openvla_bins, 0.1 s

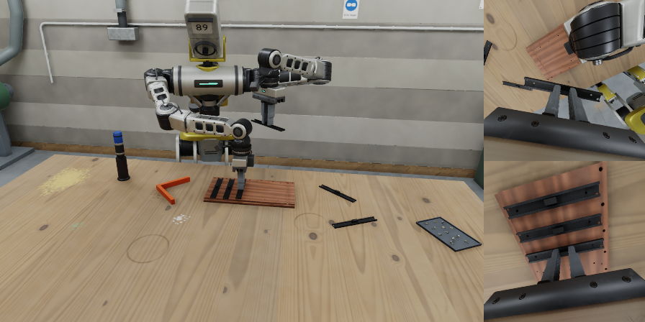R -2 84 1274, 0 92 40, 13 -40 91, 17. L 89 -139 1229, 0 91 41, -65 -31 69, 17. Base. Camera 623, 1 -91 -40

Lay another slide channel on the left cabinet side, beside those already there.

128 129 128 128 128 128 0 128 128 128 128 128 128 0 128 128 128
